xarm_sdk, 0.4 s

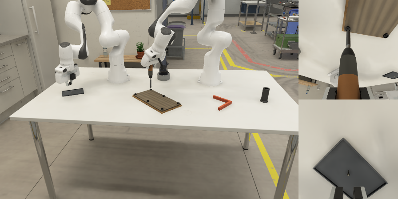R 333 -641 831, -3 -9 -100, -95 31 0, 14. L 271 -65 947, -26 -39 -88, 82 -57 1, 30. Camera 1842 160 1439, -90 -14 -42, -14 99 -3
right.set_servo_cartesian([333.4, -640.5, 830.5, 179.7, -5.3, -107.9])
right.set_gripper_position(152)
left.set_servo_cartesian([271.2, -65.4, 947.3, 179.5, 28.3, 55.2])
left.set_gripper_position(320)

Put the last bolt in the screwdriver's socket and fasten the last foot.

right.set_servo_cartesian([332.7, -641.0, 801.9, 180.1, -11.8, -108.2])
left.set_servo_cartesian([271.4, -65.4, 948.0, 179.5, 28.3, 55.1])
left.set_gripper_position(0)
